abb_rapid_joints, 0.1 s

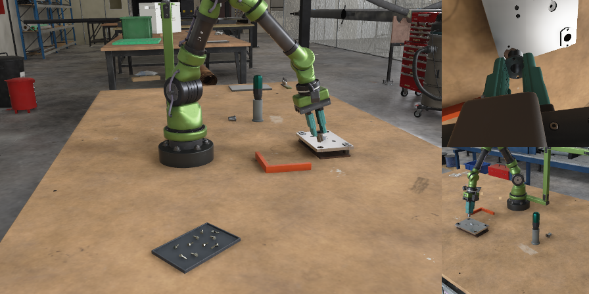R joints 51 22 45 121 -33 34 -90, 395 -69 846, 27 1 -96, 96 2 27, 19. Camera -70 -1216 1199, 14 94 -32, 99 -15 -2
MoveAbsJ [51.2,21.8,45.0,121.3,-33.1,33.8,-90.5], vmax, fine, tool0;
g_MoveTo 19.0;

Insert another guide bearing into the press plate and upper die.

MoveAbsJ [51.1,22.9,43.9,122.0,-34.0,31.6,-90.2], vmax, fine, tool0;
g_MoveTo 0.0;
